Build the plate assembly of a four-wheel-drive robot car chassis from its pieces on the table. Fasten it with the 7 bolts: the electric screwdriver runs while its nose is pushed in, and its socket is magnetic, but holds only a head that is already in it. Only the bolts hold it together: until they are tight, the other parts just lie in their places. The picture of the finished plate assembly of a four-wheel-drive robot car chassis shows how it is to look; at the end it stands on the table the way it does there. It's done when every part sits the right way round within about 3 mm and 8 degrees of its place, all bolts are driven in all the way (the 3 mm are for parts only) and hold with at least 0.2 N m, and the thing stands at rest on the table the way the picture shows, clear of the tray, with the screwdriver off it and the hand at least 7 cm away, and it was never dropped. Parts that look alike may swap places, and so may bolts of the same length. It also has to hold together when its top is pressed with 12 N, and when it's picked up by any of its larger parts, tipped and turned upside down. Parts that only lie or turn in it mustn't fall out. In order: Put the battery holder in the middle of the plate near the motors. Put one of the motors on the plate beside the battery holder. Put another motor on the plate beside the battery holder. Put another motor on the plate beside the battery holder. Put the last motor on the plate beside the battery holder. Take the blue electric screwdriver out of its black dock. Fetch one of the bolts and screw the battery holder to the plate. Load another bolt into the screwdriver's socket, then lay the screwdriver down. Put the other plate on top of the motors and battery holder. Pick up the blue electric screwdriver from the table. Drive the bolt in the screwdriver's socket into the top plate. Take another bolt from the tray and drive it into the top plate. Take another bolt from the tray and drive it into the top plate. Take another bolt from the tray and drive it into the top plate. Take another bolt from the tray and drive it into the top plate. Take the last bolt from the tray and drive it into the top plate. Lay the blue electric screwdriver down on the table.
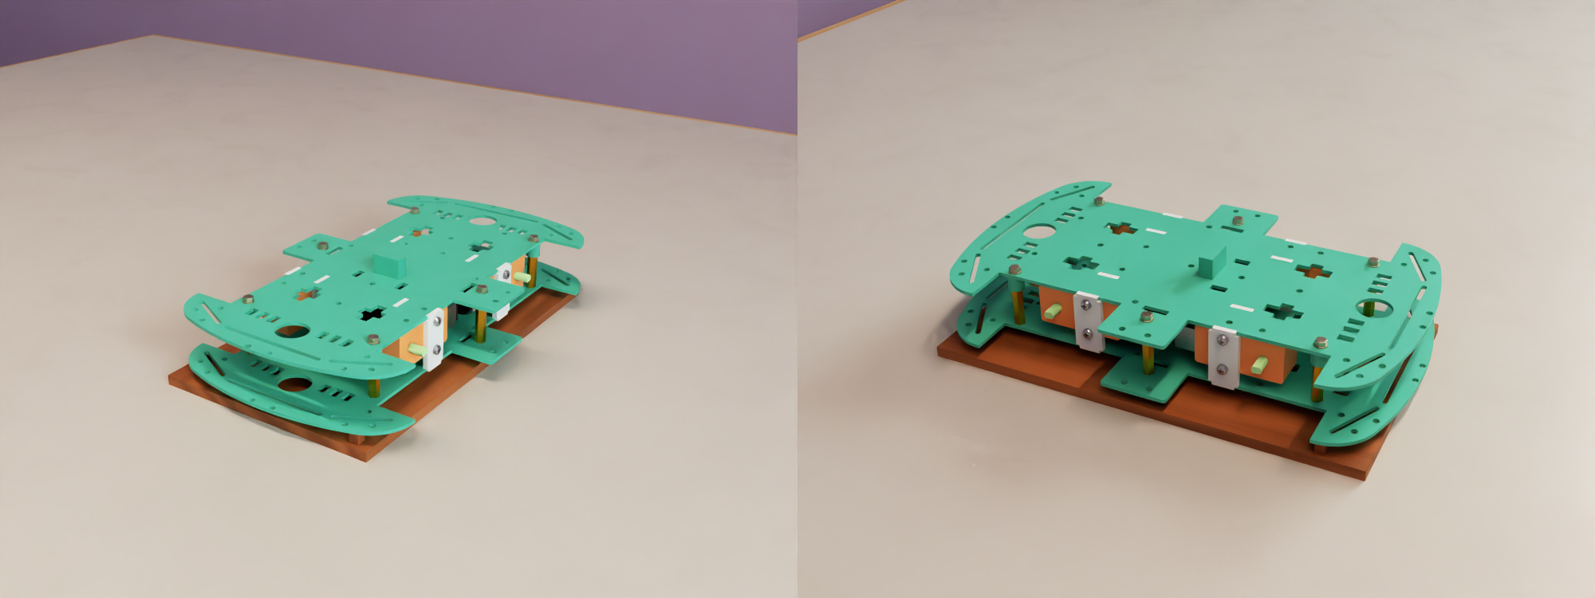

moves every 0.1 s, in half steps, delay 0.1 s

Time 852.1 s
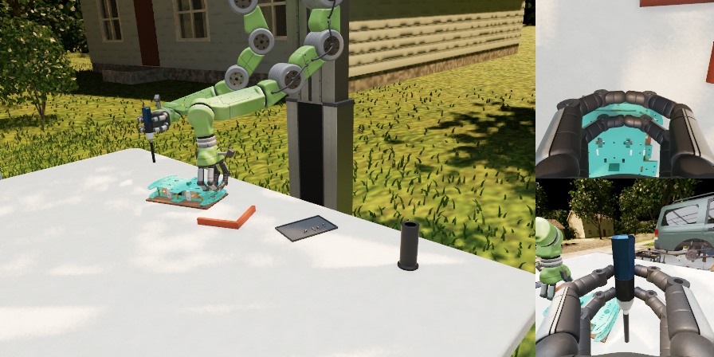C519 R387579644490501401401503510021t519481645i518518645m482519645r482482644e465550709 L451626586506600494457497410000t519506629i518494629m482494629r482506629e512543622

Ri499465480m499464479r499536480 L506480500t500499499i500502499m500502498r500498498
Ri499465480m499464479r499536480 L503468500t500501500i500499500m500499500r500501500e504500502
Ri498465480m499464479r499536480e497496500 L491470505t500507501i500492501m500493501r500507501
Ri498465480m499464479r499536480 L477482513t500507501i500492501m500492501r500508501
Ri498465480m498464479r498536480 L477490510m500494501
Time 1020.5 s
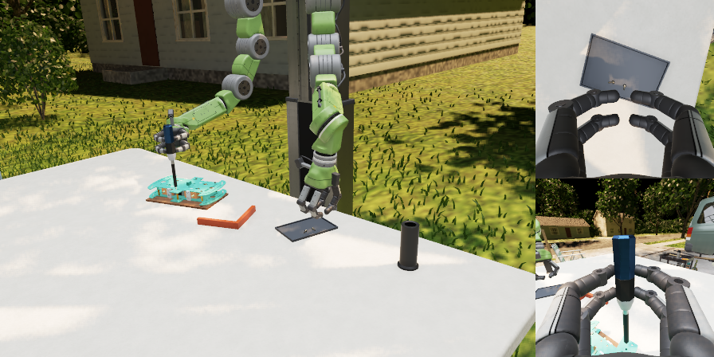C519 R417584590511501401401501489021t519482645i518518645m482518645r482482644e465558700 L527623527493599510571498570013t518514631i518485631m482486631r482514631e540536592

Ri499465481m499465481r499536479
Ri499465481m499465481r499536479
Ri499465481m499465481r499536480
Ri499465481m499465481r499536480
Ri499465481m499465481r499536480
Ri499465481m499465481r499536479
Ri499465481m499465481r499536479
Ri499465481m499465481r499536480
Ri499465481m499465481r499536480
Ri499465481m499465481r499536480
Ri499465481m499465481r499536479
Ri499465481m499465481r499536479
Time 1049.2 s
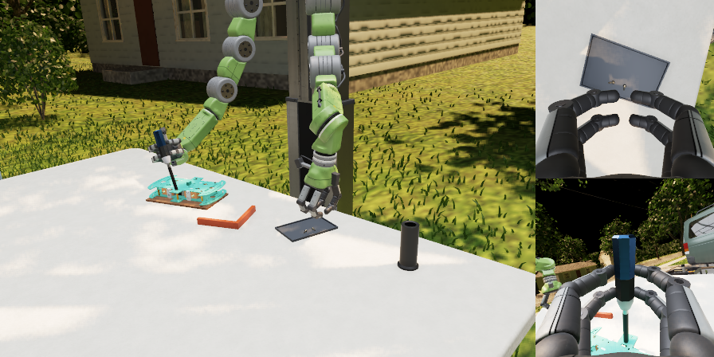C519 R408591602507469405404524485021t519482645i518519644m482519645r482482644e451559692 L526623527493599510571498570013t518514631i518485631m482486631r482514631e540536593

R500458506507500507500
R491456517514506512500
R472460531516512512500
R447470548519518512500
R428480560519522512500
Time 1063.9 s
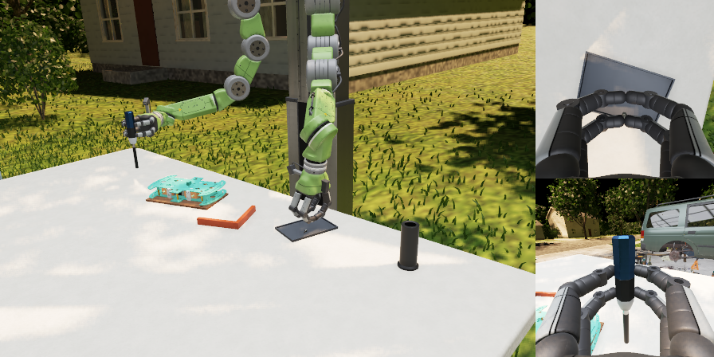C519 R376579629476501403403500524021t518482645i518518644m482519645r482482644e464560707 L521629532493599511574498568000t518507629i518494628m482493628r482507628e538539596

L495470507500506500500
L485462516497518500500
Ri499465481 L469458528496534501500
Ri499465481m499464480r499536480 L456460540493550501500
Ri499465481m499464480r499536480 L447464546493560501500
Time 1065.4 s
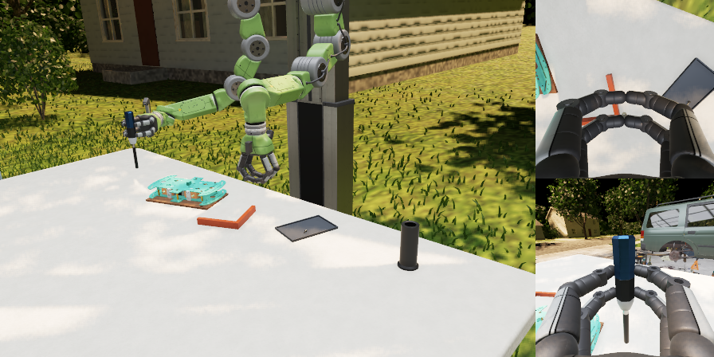C519 R376579629476501403403500524021t518482645i518519644m482519645r482482644e464560707 L486609559501600500582499443000t518507629i518494628m482493628r482507628e531539618

Ri499465481m499464480r499536480 L444498551499566499500
Ri499465481m499464480r499536480 L444502551497566497500
Ri499465481m499464480r499536480 L444502548497566497500
Ri499465481m499464480r499536480 L444504548500566497500
Ri499465481m499464480r499536480 L441506548502566496500
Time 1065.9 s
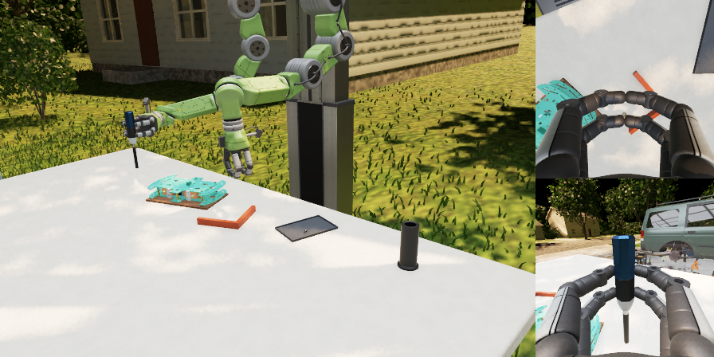C519 R376579629476501403403500524021t518482645i518519644m482519645r482482644e464560707 L471609571503600496536496407000t518507629i518494628m482493628r482507628e526540621

Ri499465481m499464480r499536480 L440512549502566496500
Ri499465481m499464480r499536480 L440514549502566496500
Ri499465481m499464480r499536480 L442516550502564496500
Ri499465481m499464480r499536480 L445514547502560496500
Ri499465481m499464480r499536480 L457512539500550497500
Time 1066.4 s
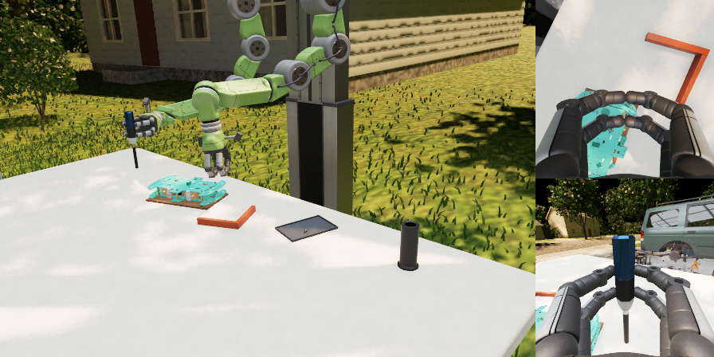C519 R376579629476501403403500524021t518482645i518519644m482519645r482482644e464560707 L455613582506600495479497402000t518507629i518494628m482493628r482507628e517541622

Ri499465481m499464480r499536480 L472508528501536499500
Ri499465481m499464480r499536480 L487504515500520500500
Ri499465481m499464480r499536480 L495500507
Rt501524488i499465481m499464480r499536480
Ri499465481m499464480r499536480
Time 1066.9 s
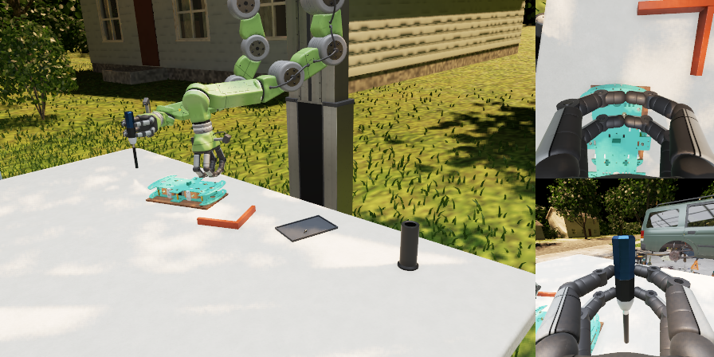C519 R376579629476501403403500524021t518482645i518519644m482519645r482482644e464560707 L449615587506600494457497410000t518507629i518494628m482493628r482507628e512541623

Ri499465481m499464480r499536480
Ri499465481m499464480r499536480 L503500500500500500500
Ri499465481m499464480r499536480
Ri499465481m499464480r499536480 L503498500
Ri499465481m499464480r499536480
Ri499465481m499464480r499536480
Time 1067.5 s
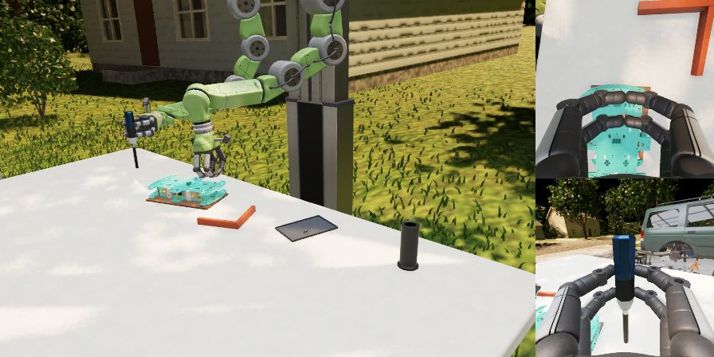C519 R376579629476501403403500524021t519482645i518519644m482518645r482482644e464560707 L449615587506600494457498410000t518507629i518494628m482493628r482507628e512541623

Ri499465481m499464480r499536480
Ri499465481m499464480r499536480
Ri499465481m499464480r499536480
Ri499465481m499464480r499536480
Ri499465481m499464480r499536480
Ri499465481m499464480r499536480
Ri499465481m499464480r499536480
Ri499465481m499464480r499536480
Ri499465481m499464480r499536480 L503502500
Ri499465481m499464480r499536480 L501510499
Ri499465481m499464480r499536480 L501522499
Ri499465481m499464480r499536480 L502534496
Ri499465481m499464480r499536480 L502540496500502500500
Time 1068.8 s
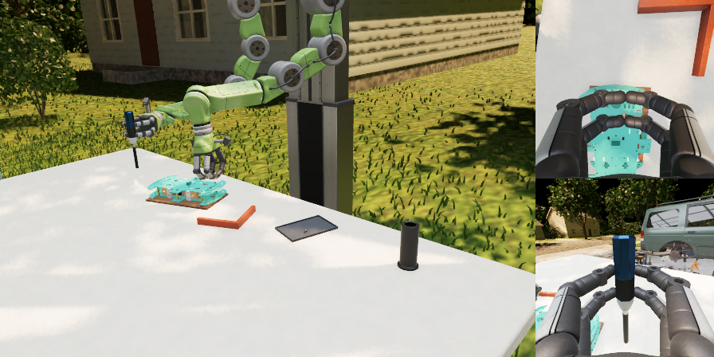C519 R376579629476501403403500524021t519482645i518519644m482518645r482482644e464560707 L449617587506600494457498410000t518507629i518494628m482493628r482507628e512542623

Ri499465481m499464480r499536480 L501538499
Ri499465481m499464480r499536480 L503528500
Ri499465481m499464480r499536480 L503518500t500498499i500503499m500503499r500497499
Ri499465481m499464480r499536480 Lt500498500i500502500
Ri499465481r499536480 Lt500501500i500499500m500500501r500500501
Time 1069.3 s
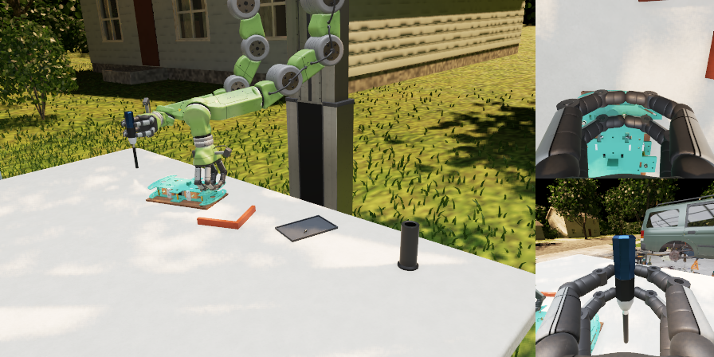C519 R376579629476501403403500524021t519482645i518519644m482518645r482482644e464560707 L449625586507600495457498410000t518507629i518494628m482493629r482507629e510544622

Ri499465481 Lt500503501i500496501m500497501r500503501
L503500500t500504501i500495502m500496502r500505502
hold
Rt499524488 Lr500503501
Lt500503500i500496500m500495501r500505501
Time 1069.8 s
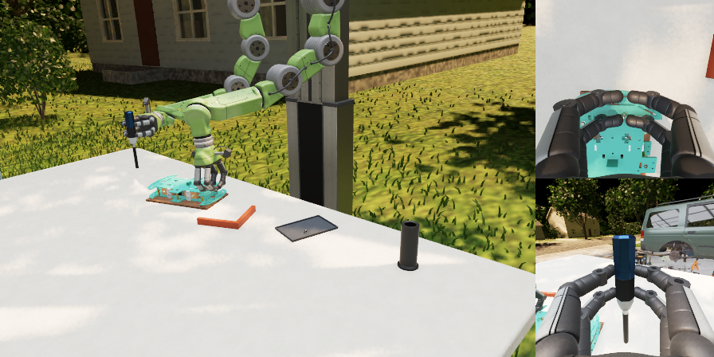C519 R376579629476501403403500524021t519482645i518519644m482518645r482482644e464560707 L449625586506600494457498410006t518511630i518489630m482490630r482510630e510544622

Li500497500m500494501r500506501
L503498500m500494501
Lm500495501r500504501
L506498500
L509496498
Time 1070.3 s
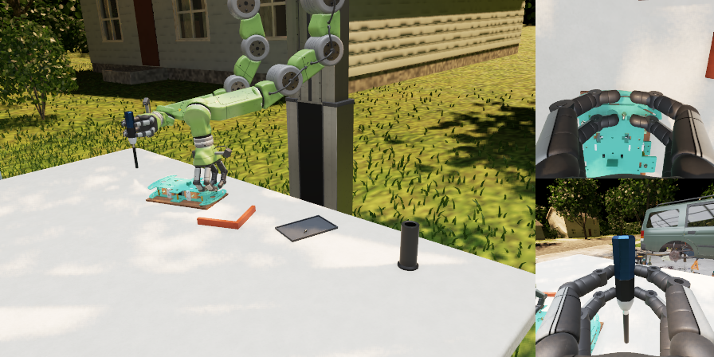C519 R376579629476501403403500524021t518482645i518519644m482519645r482482644e464560707 L449625586506600494457498410011t518514630i518486631m482484630r482515630e510544622

L513494496m500499501
L514494495m500501500r500499500
Ri499465481 L517496495t500498500i500502500m500505500r500496500
Ri499465481 L516498494t500498499i500503498m500504498r500497498
Ri499465481 L514502495t500497498i500505497m500505497r500495497
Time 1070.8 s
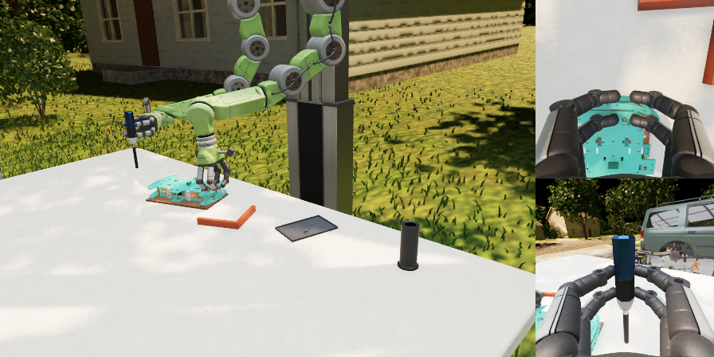C519 R376579629476501403403500524021t518482645i518519644m482519645r482482644e464560707 L452624585506600494457498410010t518513630i518487630m482486631r482514631e513544622

Ri499465481m499464479 L509504498t500497498i500505497m500504497r500495497
Ri499465481m499464479 L506504500t500497499i500504499
Ri499465481m499464479 L501502501r500498500
Ri499465481 L500500503t500498500i500502500m500502500r500499500
Ri499465481m499464479 L497498503t500498500i500502500m500502500r500498500
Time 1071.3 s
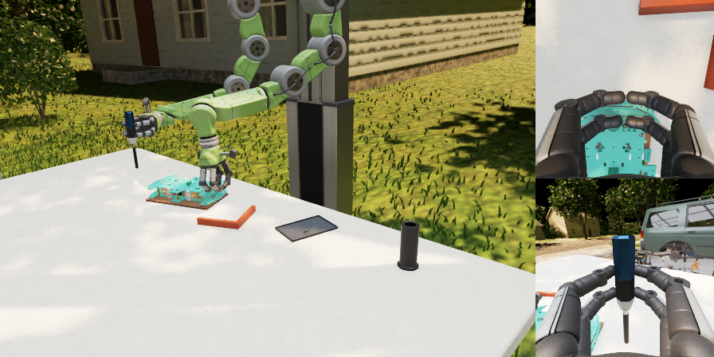C519 R376579629476501403403500524021t518482645i518519644m482519645r482482644e464560707 L453626585506600494457498410000t518509628i518493628m482490628r482509628e514545622

Ri499465481m499464479 L497498503t500498500i500502500m500502500
Ri499465481m499464479 L496498504t500498500i500502500m500502500r500498500
Ri499465481m499464479 L497500506t500498500i500503500m500502500r500498500
Ri499465481m499464479 L497500503i500503499m500502500r500498500
Ri499465481m499464479 L497498503t500497499i500504499m500502500r500498500
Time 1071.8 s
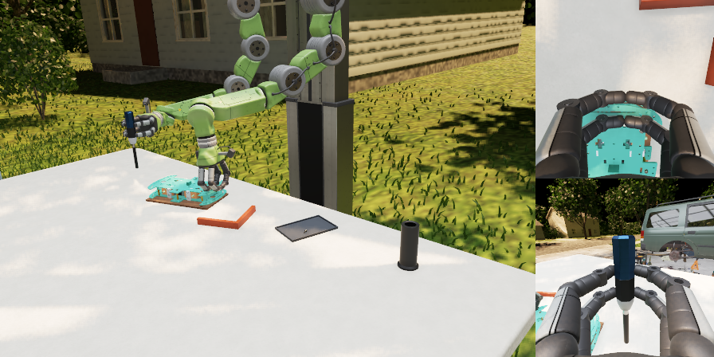C519 R376579629476501403403500524021t518482645i518519644m482519645r482482644e464560707 L452626586506600494457498410000t518507629i518494629m482493628r482507628e513545622

Ri499465481m499464479 L497498503
Ri499465481m499464479 L499496501m500502499r500498499
Ri499465481m499464479 L501492501t500497499i500504498m500503499r500497499
Ri499465481m499464479 L503482500i500503498m500502499r500498499
Ri499465481m499464479 L503472500t500500499i500500499m500500501r500501501
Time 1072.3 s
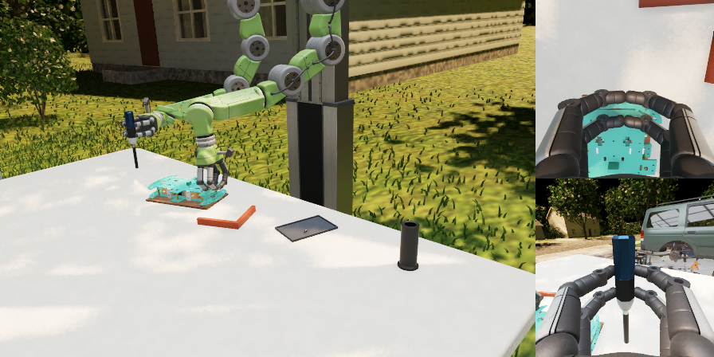C519 R376579629476501403403500524021t518482645i518519644m482519645r482482644e464560707 L451625586506600494457498410000t518507630i518494629m482493629r482506628e512544622

Ri499465481m499464479r499536479 L496470504t500505501i500495501m500495502r500505502
Ri499465481m499464479r499536479 L483478510t500508501i500492501m500492502r500508502
Ri499465481m499464479r499536479 L477488513
Ri499465481m499464479r499536479 L485496508
Ri499465481m499464479r499536479 Lm500499500
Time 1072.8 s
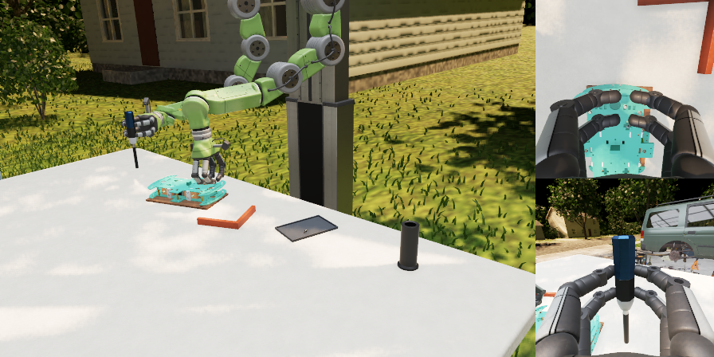C519 R376579629476501403403500524021t518482645i518519644m482519645r482482644e464560707 L447620588506600494457498410011t518514631i518487630m482486631r482514631e510542622

Ri499465481m499464479r499536479
Ri499465481m499464479r499536479
Ri499465481m499464479r499536479
Rt501524488i499465481m499464479r499536479
Ri499465481m499464479r499536479
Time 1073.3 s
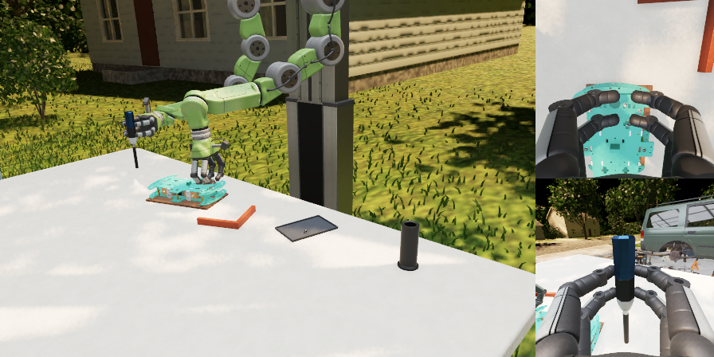C519 R376579629476501403403500524021t518482645i518519644m482519645r482482644e464560707 L447620588506600494457498410013t518515631i518486630m482486631r482515631e510542622

Ri499465481m499464479r499536479
Ri499465481m499464479r499536479
Ri499465481m499464479r499536479
Ri499465481m499464479r499536479
Ri499465481m499464479r499536479
Ri499465481m499464479r499536479
Ri499465481m499464479r499536479
Ri499465481m499464479r499536479
Ri499465481m499464479r499536479
Ri499465481m499464479r499536479
Ri499465481m499464479r499536479
Ri499465481m499464479
Ri499465481m499464479
Rt499524488i499465481m499464479
Ri499465481m499464479
Ri499465481m499464479
Rt500524488i499465481m499464479
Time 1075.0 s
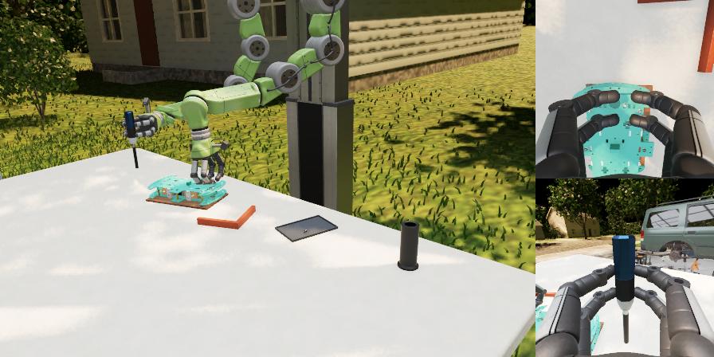C519 R376579629476501403403500524021t518482645i518519644m482519645r482482644e464560707 L447620588506600494457498410013t518515631i518486630m482486631r482515631e510542622

Ri499465481m499464479
Ri499465481m499464479
Ri499465481m499464479
Ri499465481m499464479
Ri499465481m499464479
Ri499465481m499464479
R504496499500498500500i499465481m499464479 L503496500
R514498495500494500500i499465481m499464479 L503490500
R528498486500488500500i499465481m499464479 L504482496501498501500
R551498470500480500500i499465481m499464479 L516474485501490501500
R569496457500472500500i499465481m499464479 L533472470500480500500
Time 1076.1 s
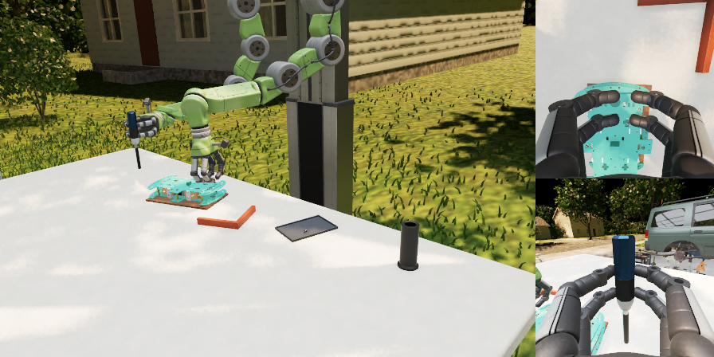C519 R380579627482501402402500518021t518482645i518519644m482519645r482482644e464560707 L447617587506600495458498409013t518515631i518486630m482486631r482515631e510542622

R584498450500466500500i499465481m499464479r499536479 L553484452501466501500
R592498449500462500500i499465481m499464479r499536479 L568498435501456501500
R593498448499462501500i499465481m499464479r499536479 L580506425501450501500
R589498446499462501500i499465481m499464479r499536479 L580506422501448501500
R588498445500462500500i499465481m499464479r499536479 L580508425500446500500e528508477
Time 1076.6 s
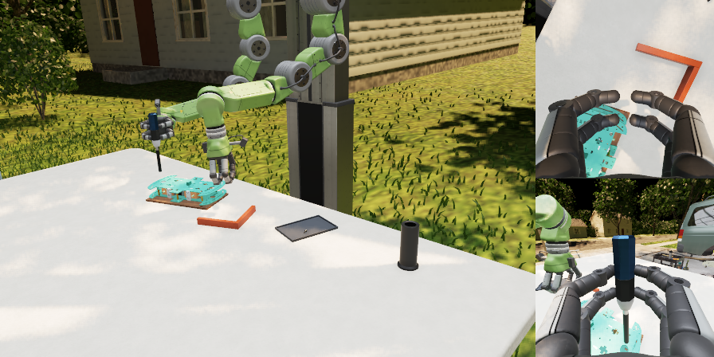C519 R402579614512501401401500488021t518482645i518519644m482518645r482482644e464560705 L463615573506600498491499400013t518515631i518486630m482486631r482515631e518541619

R589496443500462500500i499465481m499464479r499536479e481492476 L577508427500446500500
R590496445500462500500i499465481m499464479r499536479 L577510427501446499500
R590496445500462500500i499465481m499464479r499536479 L577510424500446497500
R589500443500462500500i499465481m499464479r499536479 L580512427500448497500
R583498443500462500500i499465481m499464479r499536479 L580508427500448497500
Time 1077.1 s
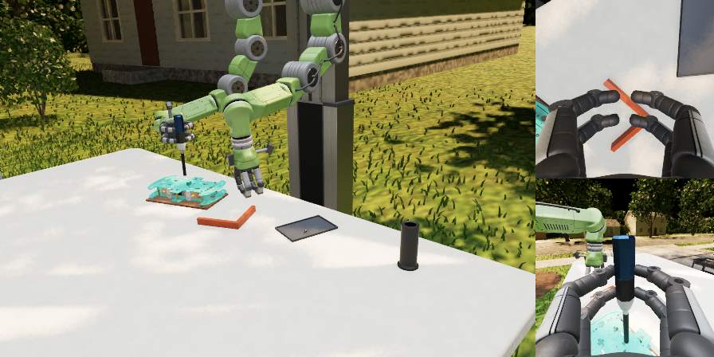C519 R426579600543501410410500457021t518482645i518519644m482518645r482482644e461558699 L483619554506600503539500408013t518515631i518486630m482486631r482515631e523541612

R577502451500466500500i499465481m499464479r499536479 L581508429500446497500
R570508458500470500500i499465481m499464479r499536479 L581508426502446496500
R552518471500478500500i499465481m499464479r499536479 L582508423502446496500
R532522482500486500500i499465481m499464479r499536479 L582506423500448494500e513490434
R514524495i499465481m499464479r499536479e488496484 L578506429500450494500
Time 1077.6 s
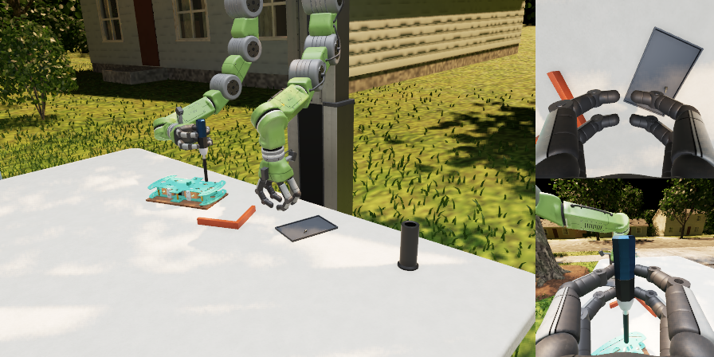C519 R443581589564501423423500436021t518482645i518519644m482518645r482482644e455556689 L504621535506599508577501436013t518515631i518486630m482486631r482515631e527539599

R507516502i499465481m499464479r499536479 L571506435500454494500
R501506504i499465481m499464479r499536479 L553500449499464496500
Ri499465481m499464479r499536479 L535502471500476497500
Ri499465481m499464479r499536479 L516500488499488499500
Ri499465481m499464479r499536479
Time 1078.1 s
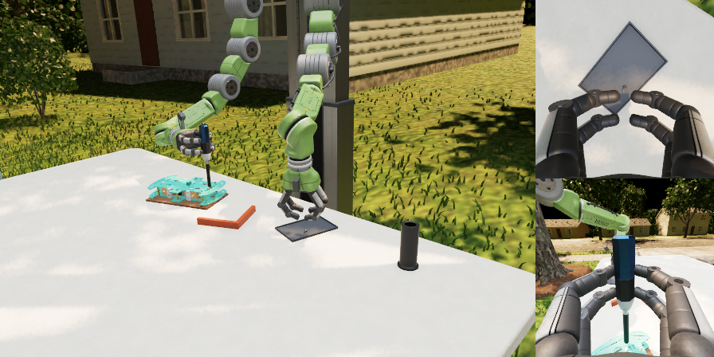C519 R445585588565501424424500435021t518482645i518519644m482518645r482482644e454556687 L518623522506599512593498464013t518515631i518486630m482486631r482515631e531534584

Ri499465481m499464479r499536479 L500498503
Ri499465481m499464479r499536479
Ri499465481m499464479r499536479
Ri499465481m499464479r499536479
Ri499465481m499464479r499536479
Ri499465481m499464479r499536479
Ri499465481m499464479r499536479
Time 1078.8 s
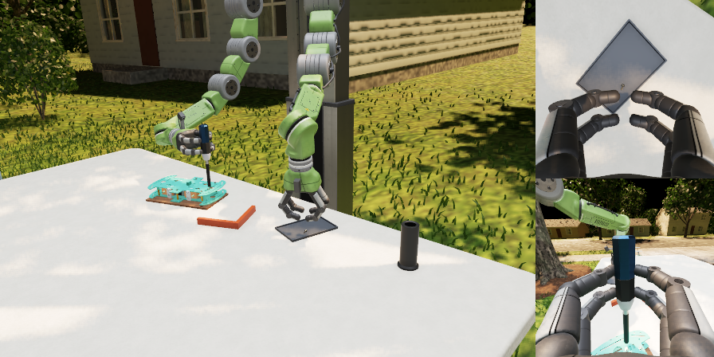C519 R444585589565501424424500435021t518482645i518519644m482518645r482482644e454556687 L518623522507599511593498464013t518515631i518486630m482486631r482515631e531534584

Ri499465481m499464479r499536479
Ri499465481m499464479r499536479
Ri499465481m499464479r499536479
Ri499465481m499464479r499536479
Ri499465481m499464479r499536479
Ri499465481m499464479r499536479
Ri499465481m499464479r499536479
Ri499465481m499464479r499536479
Ri499465481m499464479r499536479
Ri499465481m499464479r499536479
Ri499465481m499464479r499536479
Ri499465481m499464479r499536479
Ri499465481m499464479r499536479
Ri499465481m499464479r499536479
Ri499465481m499464479r499536479
R498500507i499465481m499464479r499536479
R495502513i499465481m499464479r499536479
R495504513i499465482m499464479r499536480
R498504507i499465482m499464479r499536480
R500504503i499465481m499464479r499536479
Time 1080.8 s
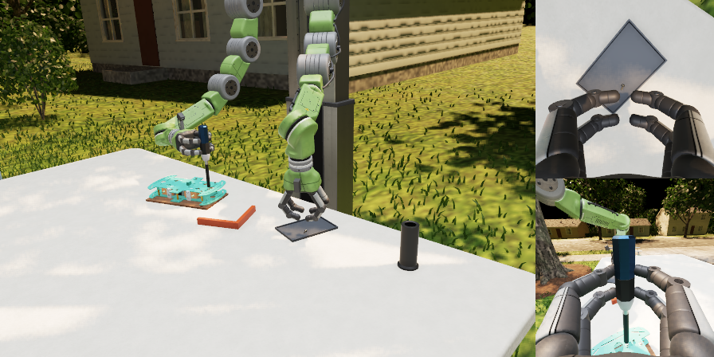C519 R444586590565501424424500435021t518482645i518519645m482518645r482482644e453556687 L518623522507599511593498464013t518515631i518486630m482486631r482515631e531534584

R501504501i499465481m499464479r499536479
R501504501i499465481m499464479r499536479
R501506501i499465481m499464479r499536479
R500508503i499465481m499464479r499536479
R501510504i499465481m499464479r499536479
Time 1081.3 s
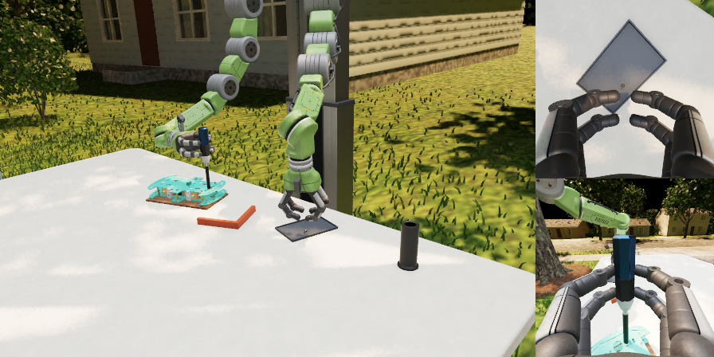C519 R444587590565501424424500435021t519482645i518519645m482518645r482482644e453556686 L518623522506599511593498464013t518515631i518486630m482486631r482515631e531534584

R501510504i499465481m499464479r499536479
R501510504i499465481m499464479r499536479
Ri498465481m499464479r499536480
Ri498465481m499464479r499536480
R503502503i498465481m499464479r499536480
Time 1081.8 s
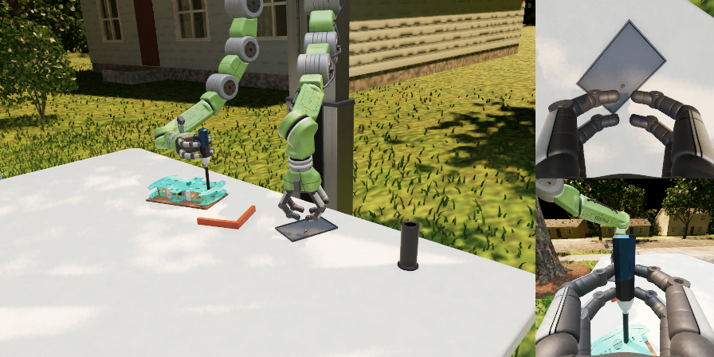C519 R443588590565501424424500435021t519482645i518519645m482518644r482482644e452556686 L518623522507599511593498464013t518515631i518486630m482486631r482515631e531534583

R504496504i498465481m499464479r499536479
R504492504i498465481m499464479r499536479
R503488503i498465481m499464479r499536480
R501482501i498465481m499464479r499536480
R501476504i498465481m499464479r499536480
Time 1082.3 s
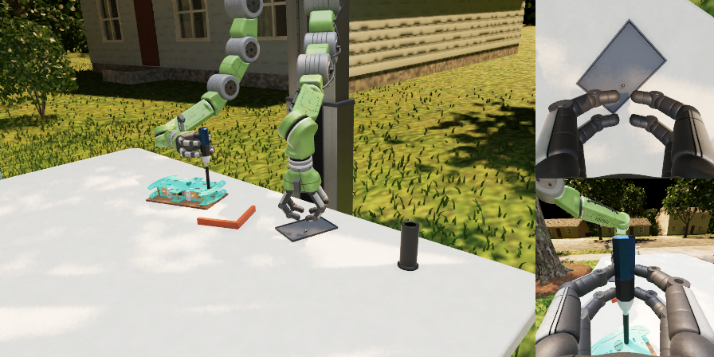C519 R444587590565501424424500435021t518482645i518519645m482518644r482482644e453556687 L518623522507599511593498464013t518515631i518486630m482486631r482515631e531534583

R504478502i498465481m498464479r498536480
R507484496i498465481m498464479r498536479
R507490496i498465481m498464479r498536479
Ri498465481m498464479r498536480
Ri498465481m498464479r498536480
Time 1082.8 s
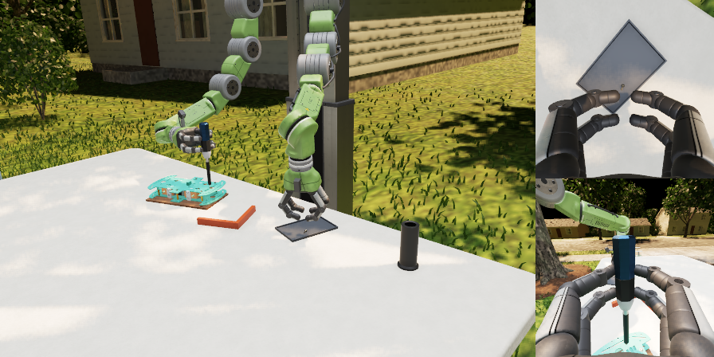C519 R445583589565501424424500435021t518482645i518519645m482518645r482482644e454556688 L519623522506599511593498464013t518515631i518486630m482486631r482515631e531534584

Ri498465481m498464479r498536480
Ri498465481m498464479r498536480
Ri498465481m498464479r498536480
Ri498465481m498464479r498536480
Rt501524488i498465481m498464479r498536480
Ri498465481m498464479r498536480
Ri498465481m498464479r498536479
Ri498465481m498464479r498536479
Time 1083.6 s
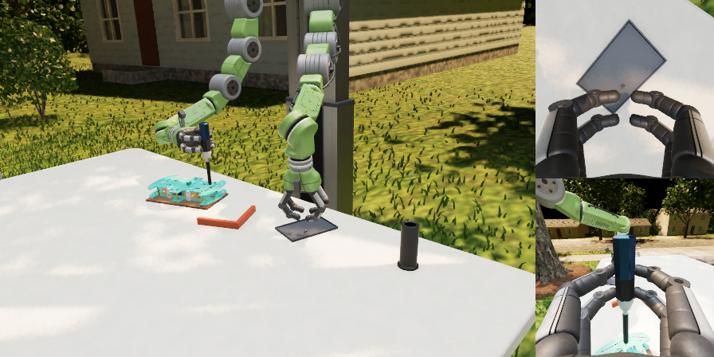C519 R445583589565501424424500435021t519482645i518519645m482518644r482482644e455556688 L518623522507599511593498464013t518515631i518486630m482486631r482515631e531534584

Ri498465481m498464479r498536479
Ri498465481m498464479r498536479
Ri498465481m498464479r498536479
Ri498465481m498464479r498536479
Ri498465481m499464479r499536479
Ri499465481m499464479r499536479
Ri499465481m499464479r499536479
Ri499465481m499464479r499536479
Ri499465481m499464479r499536479
Ri499465481m499464479r499536479
Ri499465481m499464479r499536479
Ri499465481m499464479r499536479
Ri499465481m499464479r499536479
Ri499465481m499464479r499536479
Ri499465481m499464479r499536479
Ri499465481m499464479r499536480
Rt499524488i499465481m499464479r499536480
Ri499465481m499464479r499536479
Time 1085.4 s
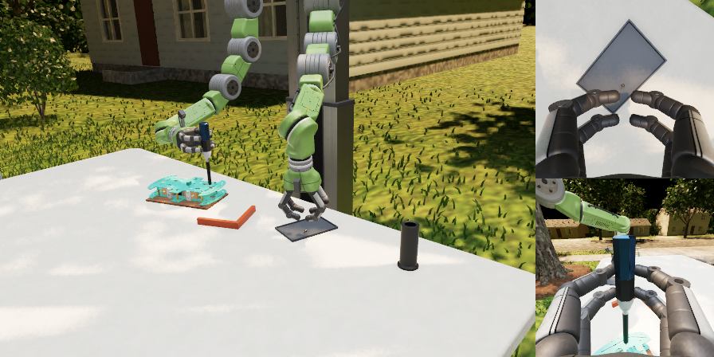C519 R445583589565501424424500435021t519482645i518519645m482518644r482482644e455556688 L518623522507599511593498464013t518515631i518486630m482486631r482515631e531534584

Ri499465481m499464479r499536479
Ri499465481m499464479r499536480
Ri499465481m499464479r499536480
Ri499465481m499464479r499536480
Ri499465481m499464479r499536480
Ri499465481m499464479r499536480
Ri499465481m499464479r499536480
Ri499465481m499464479r499536480
Ri499465481m499464479r499536480
Ri499465481m499464479r499536480
Ri499465481m499464479r499536480
Ri499465481m499464479r499536480
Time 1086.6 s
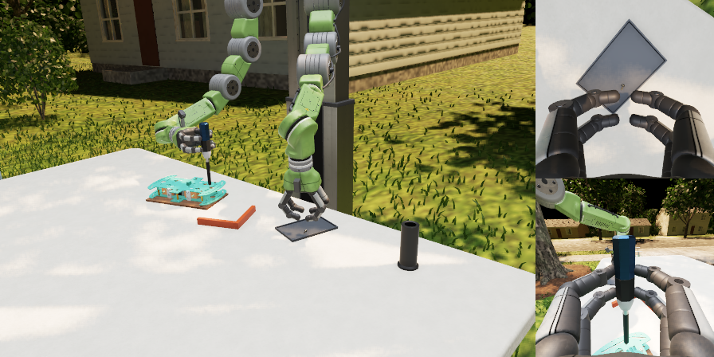C519 R445583589565501424424500435021t518482645i518519645m482518645r482482644e455556688 L518623522507599511593498464013t518515631i518486630m482486631r482515631e531534584

Ri499465481m499464479r499536480
Ri499465481m499464479r499536480
Ri499465481m499464479r499536480
Ri499465481m499464479r499536480
Ri499465481m499464479r499536480
Ri499465481m499464479r499536480
Rt501524488i499465481m499464479r499536480
Ri499465481m499464479r499536480
Ri499465481m499464479r499536479
Ri499465481m499464479r499536479
Ri499465481m499464479r499536479
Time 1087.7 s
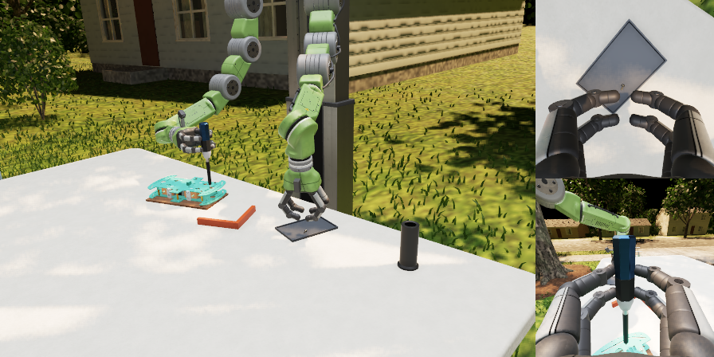C519 R445583589565501424424500435021t519482645i518519645m482518644r482482644e455556688 L518623522507599511593498464013t518515631i518486630m482486631r482515631e531534584

Ri499465481m499464479r499536480
Ri499465481m499464479r499536480
Ri499465481m499464479r499536479
Ri499465481m499464479r499536479
R493496504499504501500i499465481m499464479r499536479
R481496509499512501500i499465481m499464479r499536480
R460492518500524500500i499465481m499464479r499536480
R436488528499538499500i499465481m499464479r499536479
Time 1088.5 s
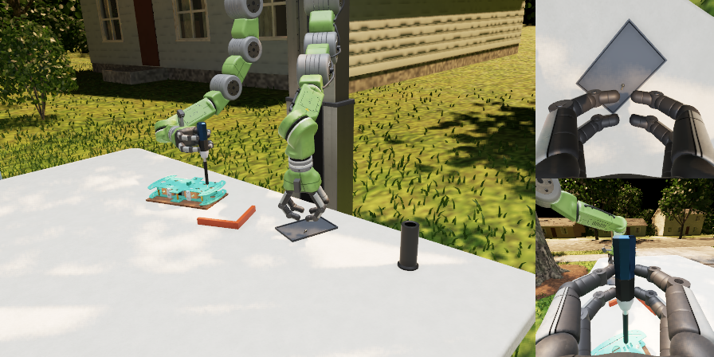C519 R442583590561501421421500439021t519482645i518519645m482518644r482482644e455557689 L518623522507599511593498464013t518515631i518486630m482486631r482515631e531534584

R418484534499550499500i499465481m499464479r499536479
R411486535500556500500i499465481m499464479r499536479
R406484534499558501500i499465481m499464479r499536480
R404484534497560500500t499524488i499465481m499464479r499536480
R406488531499558499500i499465481m499464479r499536479
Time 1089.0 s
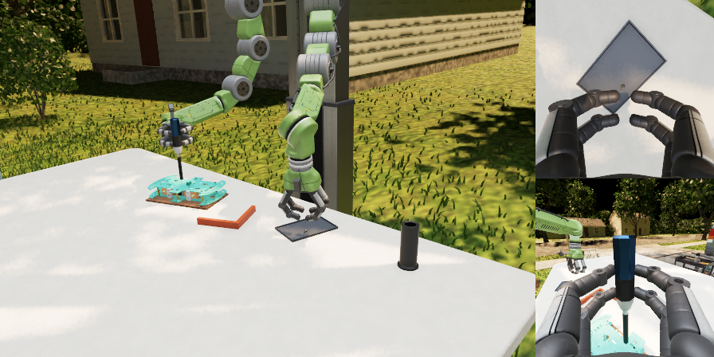C519 R419580597521501402402500479021t519482645i518519645m482518644r482482644e465559701 L518623522506599511593498464013t518515631i518486630m482486631r482515631e531534583

R414494527500552500500i499465481m499464479r499536479
R431504522500542500500t500524488i499465481m499464479r499536480
R454518518500530500500i499465481m499464479r499536480
R474524510499518501500i499465481m499464479r499536480
R490520504i499465481m499464479r499536480
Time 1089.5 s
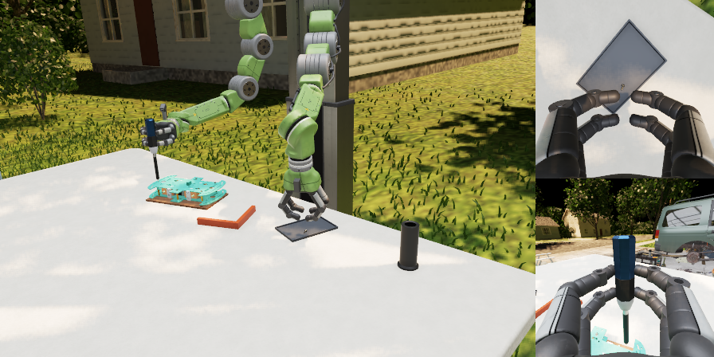C519 R400581602485501401401500515021t519482645i518519645m482518644r482482644e471560706 L518623522507599511593498464013t518515631i518486630m482486631r482515631e531534583

R499512501i499465481m499464479r499536480
Ri499465481m499464479r499536480
Ri499465481m499464479r499536480
Ri499465481m499464479r499536480
Ri499465481m499464479r499536479
Ri499465481m499464479r499536479
Ri499465481m499464479r499536480
Ri499465481m499464479r499536480
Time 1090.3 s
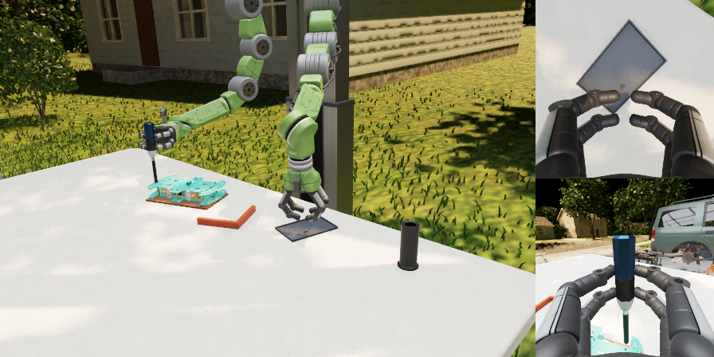C519 R399584602483500401401499517021t519482645i518519645m482518644r482482644e471561706 L518623522507599511593498464013t518515631i518486630m482486631r482515631e531534583

Ri499465481m499464479r499536480
Ri499465481m499464479r499536480
Ri499465481m499464480r499536480
Ri499465481m499464480r499536480
Ri499465481m499464479r499536480
Ri499465481m499464479r499536480
Ri499465481m499464479r499536480
Ri499465481m499464480r499536480
Ri499465481m499464480r499536480
Ri499465481m499464479r499536480
Ri499465481m499464479r499536480
Ri499465481m499464479r499536480
Ri499465481m499464480r499536480
Ri499465481m499464480r499536480
